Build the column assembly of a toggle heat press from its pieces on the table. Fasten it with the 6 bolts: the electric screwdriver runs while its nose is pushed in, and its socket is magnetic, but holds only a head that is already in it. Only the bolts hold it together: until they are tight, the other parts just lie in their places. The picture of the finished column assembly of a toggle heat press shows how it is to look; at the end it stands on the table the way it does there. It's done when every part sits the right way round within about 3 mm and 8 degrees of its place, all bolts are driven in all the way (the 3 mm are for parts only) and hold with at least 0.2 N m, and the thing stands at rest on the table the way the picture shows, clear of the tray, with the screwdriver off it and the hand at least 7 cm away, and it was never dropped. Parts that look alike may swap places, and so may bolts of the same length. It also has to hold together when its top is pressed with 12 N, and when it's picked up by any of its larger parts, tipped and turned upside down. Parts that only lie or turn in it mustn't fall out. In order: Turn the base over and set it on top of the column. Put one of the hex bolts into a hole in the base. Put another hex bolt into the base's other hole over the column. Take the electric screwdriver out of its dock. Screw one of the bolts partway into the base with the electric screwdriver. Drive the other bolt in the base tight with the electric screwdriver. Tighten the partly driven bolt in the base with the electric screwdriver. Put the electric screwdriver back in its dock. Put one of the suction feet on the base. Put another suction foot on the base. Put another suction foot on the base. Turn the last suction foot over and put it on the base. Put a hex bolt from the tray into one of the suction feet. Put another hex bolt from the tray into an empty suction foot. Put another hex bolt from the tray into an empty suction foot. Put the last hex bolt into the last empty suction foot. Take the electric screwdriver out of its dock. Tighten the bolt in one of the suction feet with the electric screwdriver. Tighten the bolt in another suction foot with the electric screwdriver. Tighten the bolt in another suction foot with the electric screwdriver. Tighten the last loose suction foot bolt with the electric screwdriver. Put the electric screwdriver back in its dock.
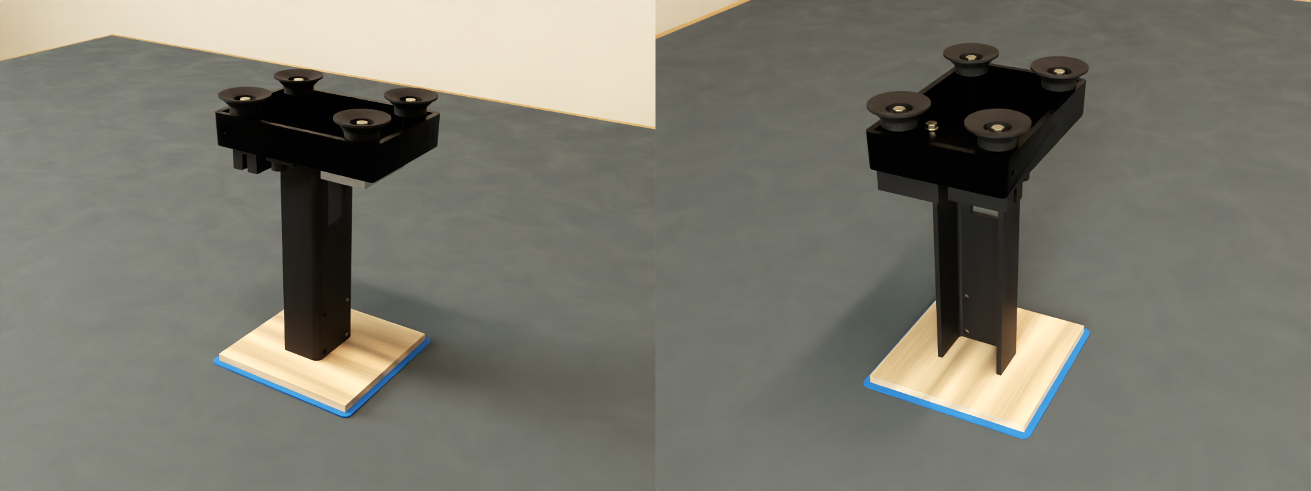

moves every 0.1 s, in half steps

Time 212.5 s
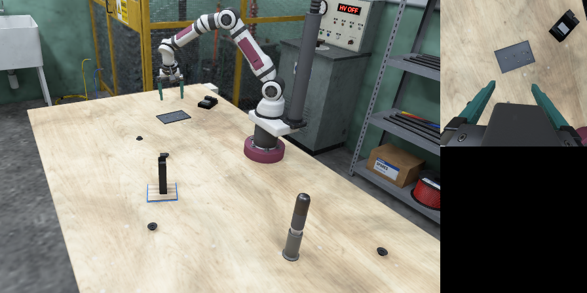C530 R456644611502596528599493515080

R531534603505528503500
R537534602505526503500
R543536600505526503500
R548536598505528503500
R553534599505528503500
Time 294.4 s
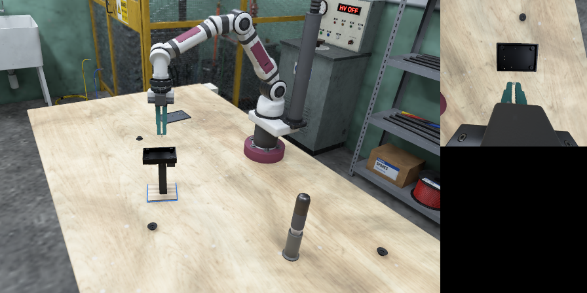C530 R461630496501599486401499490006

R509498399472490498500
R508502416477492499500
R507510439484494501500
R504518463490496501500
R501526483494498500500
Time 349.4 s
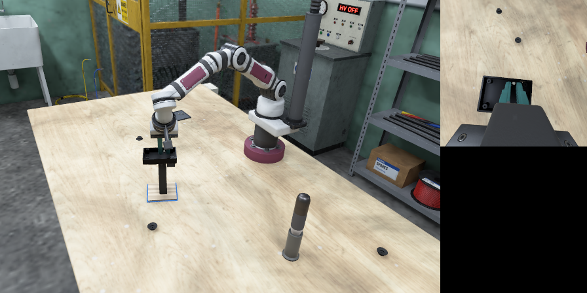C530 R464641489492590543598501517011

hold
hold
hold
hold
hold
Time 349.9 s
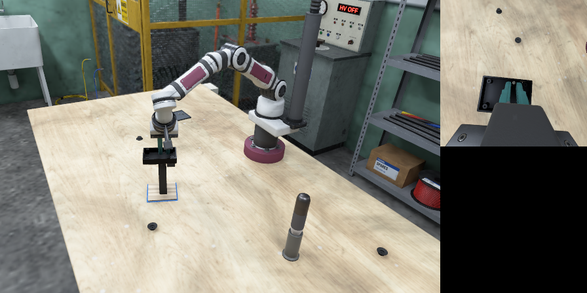C530 R464641489492590543598501517011

hold
hold
hold
hold
hold
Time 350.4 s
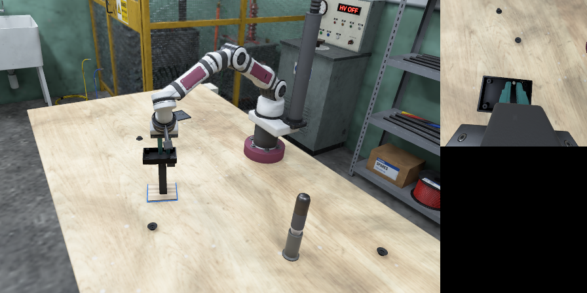C530 R464641489492590543598501517011

hold
hold
hold
hold
hold
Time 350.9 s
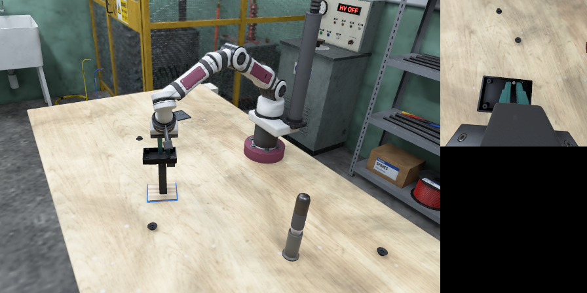C530 R464641489492590543598501517011

hold
hold
hold
hold
hold
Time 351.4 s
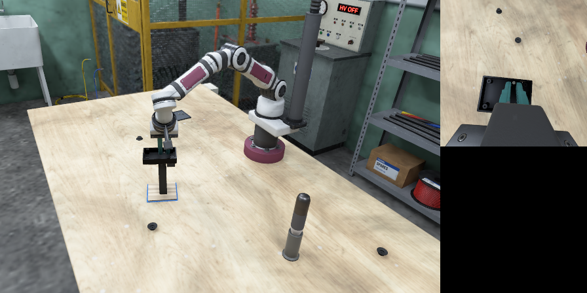C530 R464641489492590543598501517011

hold
hold
hold
hold
hold
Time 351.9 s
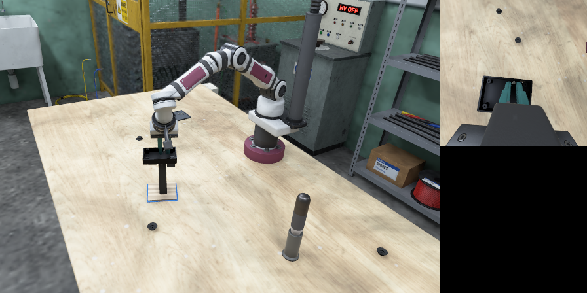C530 R464641489492590543598501517011

hold
hold
hold
hold
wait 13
R499492498
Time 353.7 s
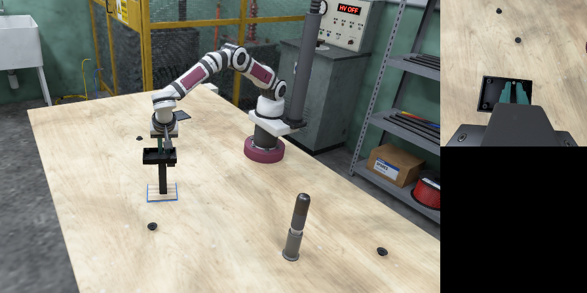C530 R464641489492590543598501517011

R499474498
R502460493500498500500
R507460483499492496500
R514468471498484494500
R524480455497470489500
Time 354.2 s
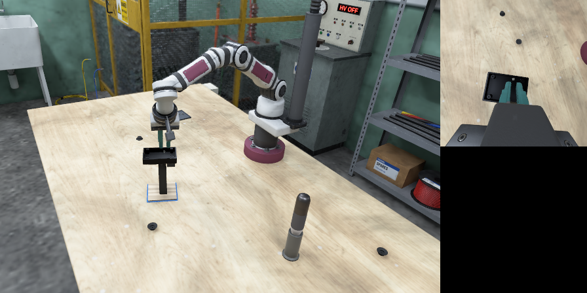C530 R465634486491590542598500521011

R535488443495456485540
R544490430494444481540
R550488424494438481540
R557486420494434479540
R562486423494432479500
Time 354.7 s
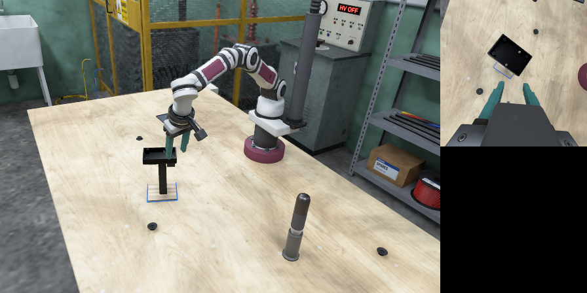C530 R476630469487593533577488563041

R567486425494432481500
R572486428494432481500
R573486430495432483500
R576486433495430483500
R579486437495430485500
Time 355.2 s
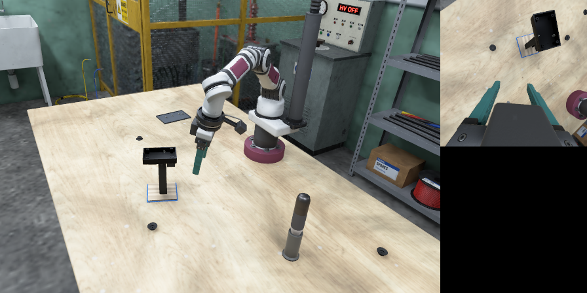C530 R496625448485597519515483597060

R582486440495430485500
R583486444495430485500
R588486446496430487500
R593486449497428489500
R597486454497428489500
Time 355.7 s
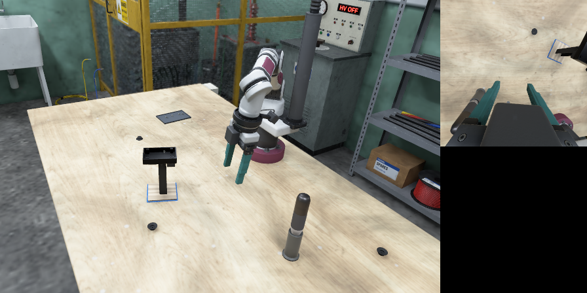C530 R520622433488599508451487586060

R596486459495428489500
R597486460495428489500
R598484466495428489500
R602486471495428491500
R603486473493430492500
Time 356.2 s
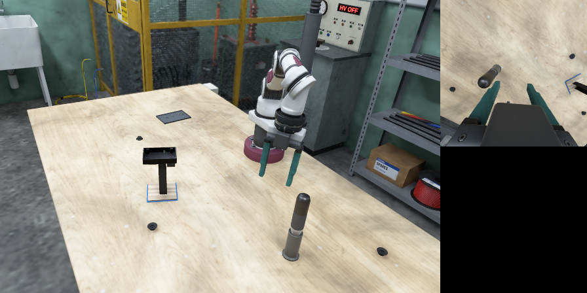C530 R546618424494600498407496537060

R594488478494436493500
R577488485494448493500
R556496492496464495500
R530508497497480497500
R512516498499492498500
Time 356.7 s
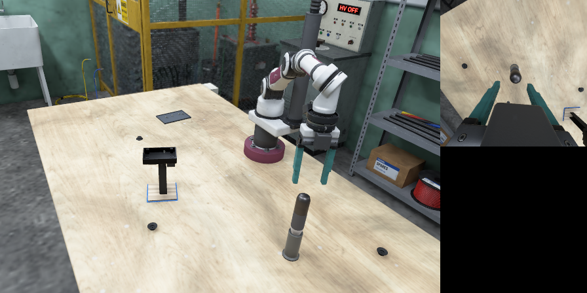C530 R563616420500600493400500498060

hold
hold
hold
hold
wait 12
R497510497
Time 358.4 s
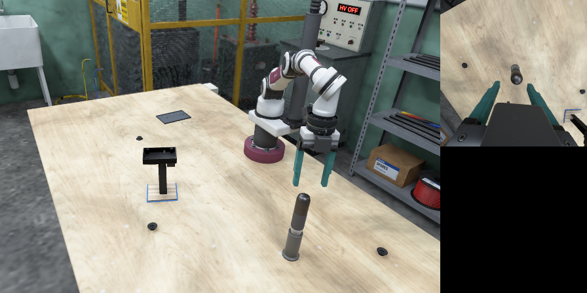C530 R564618420501600492400501496060

R489526493
R489542491
R492552494
R495562497
R498572499
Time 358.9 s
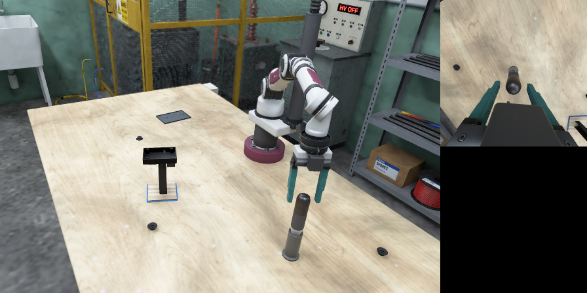C530 R562631419501600493400501496060

R500578500
R500578500
R500566500
R500548500
R500528500
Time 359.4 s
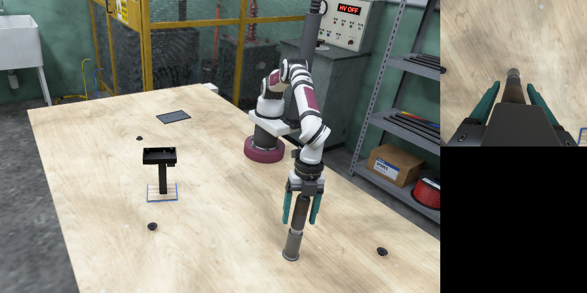C530 R562648419501600493400501496060

hold
hold
hold
R500500500500500500460
R500500500500500500460
R500500500500500500460
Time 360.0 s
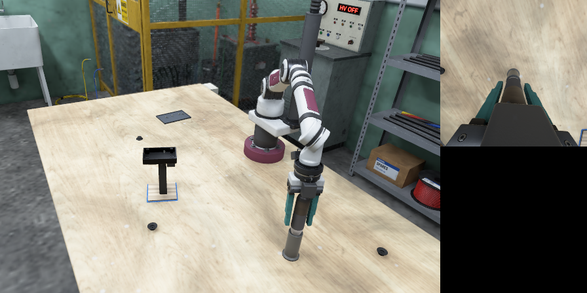C530 R562649419501600493400501496040

R500500500500500500460
hold
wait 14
R500494500
R498482501
R500460500
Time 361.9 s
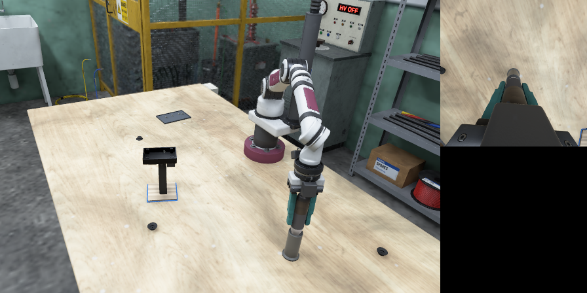C530 R562648419501600493400501496036

R500434500
R500418500
R500414500
R496416501
R486424508
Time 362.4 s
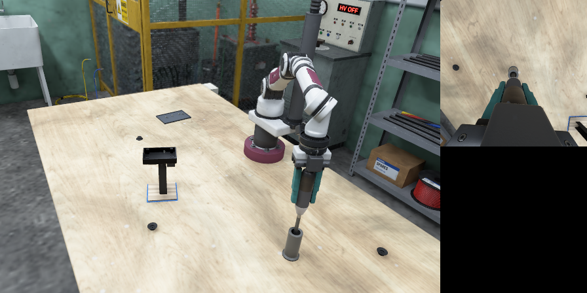C530 R561628419501600492400501496036

R470436519
R454446528
R451458531
R462468526
R475480516
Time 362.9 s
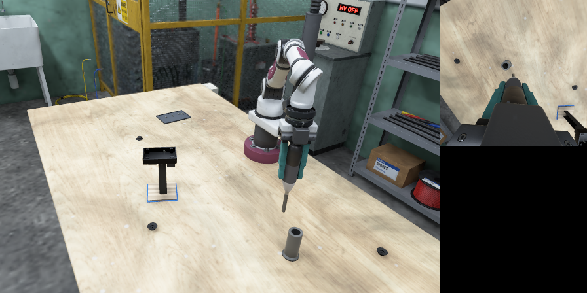C530 R552616425501600492400501496036

hold
R497496503
hold
R500498500
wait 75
R498498501
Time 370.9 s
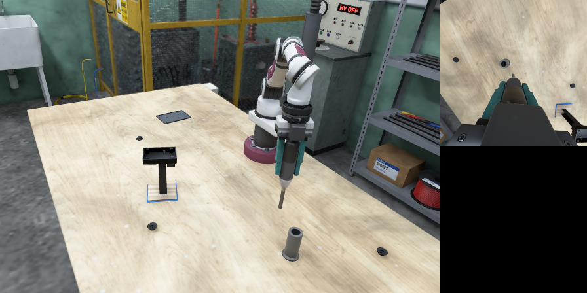C530 R550614426501600493400500496036

R488496502500502500500
R472494504500508500500
R450492507500514500500
R429492513500520500500
R410490519500524500500
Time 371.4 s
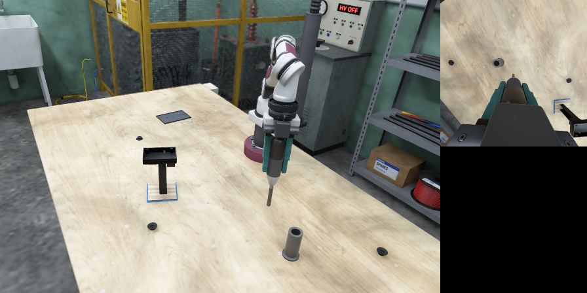C530 R542613427501600492400501503036

R399488524501526502500
R396488529501528502500
R397488533501530502500
R397486539501530502500
R398486543501530502500
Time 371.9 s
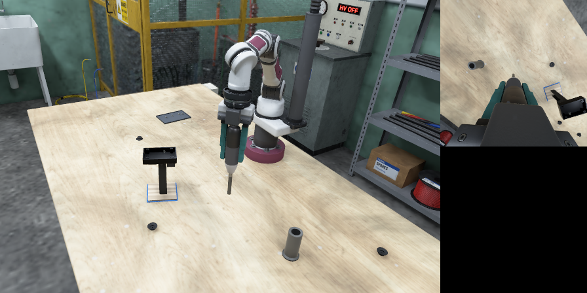C530 R513610436498600493405501531036

R402488550501528502500
R405490554501528502500
R407488559500530500500
R408488561500530500500
R413488564502530501500
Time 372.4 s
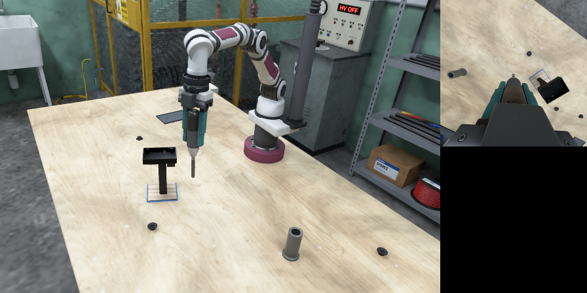C530 R487608450497600493416501555036

R418488567502528501500
R421488572501528502500
R426490572501528502500
R435490568501526502500
R446490558502522501500
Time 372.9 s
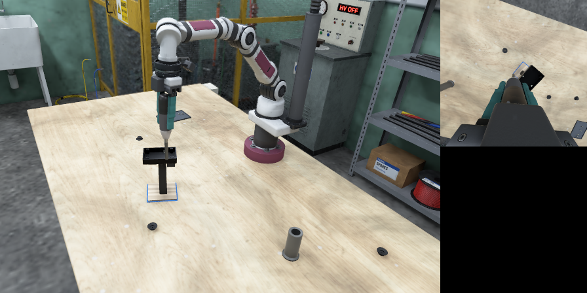C530 R467605468495600494433501574036

R463492543502516499500
R479496527500510500500
R491498513
hold
hold
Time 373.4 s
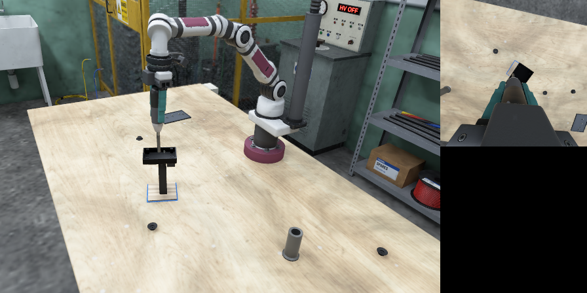C530 R462605475494600495439501579036

hold
hold
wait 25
R502504501
R506514507
R509520508
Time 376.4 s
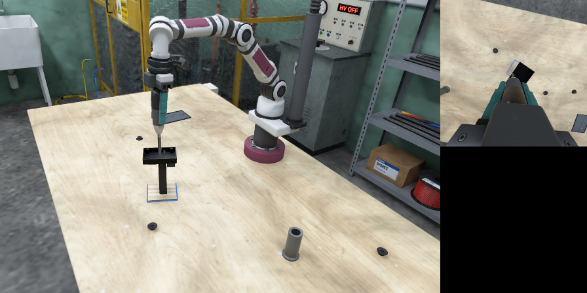C530 R463607476494600495439501579036

R509522508
R506522505
R502516501
R500510500
R500506500
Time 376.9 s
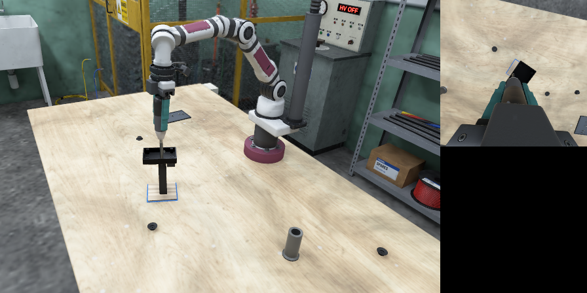C530 R463612476494600495439501579036

R500504500
R500502500
R500500500
R500500500
R500500500
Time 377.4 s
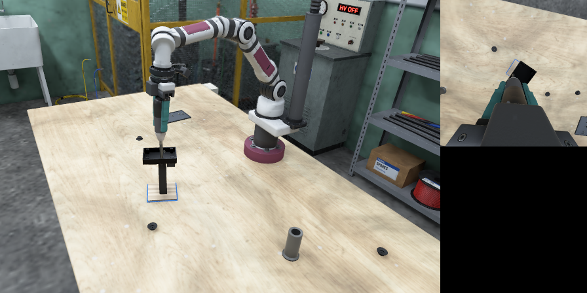C530 R463613476494600495439501579036

hold
R498500501
hold
hold
R498498501
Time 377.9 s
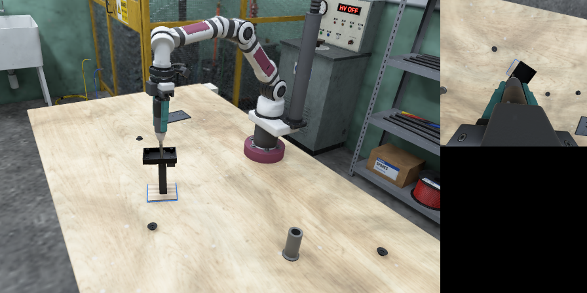C530 R463613476495600495439501579036

hold
R500498500
hold
R500500500
hold
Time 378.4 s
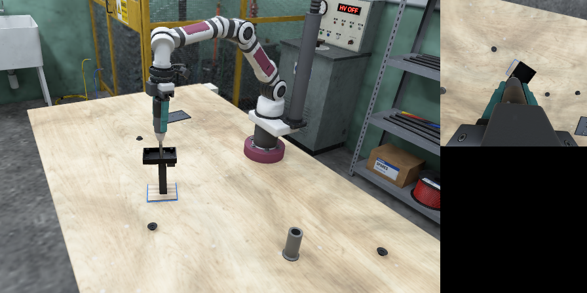C530 R463613476494600495439501579036

R500500500
hold
R500500500
hold
hold
hold
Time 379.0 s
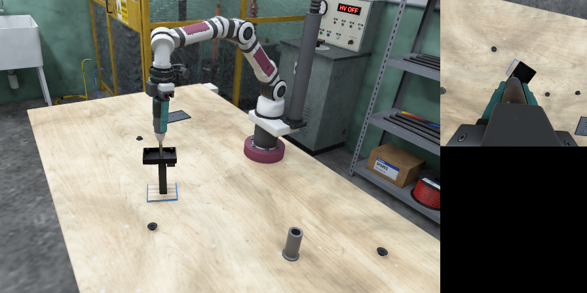C530 R463613476494600495439501579036

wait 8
R500498500
hold
R500496500
hold
hold
hold
R502498501
hold
R500500500
hold
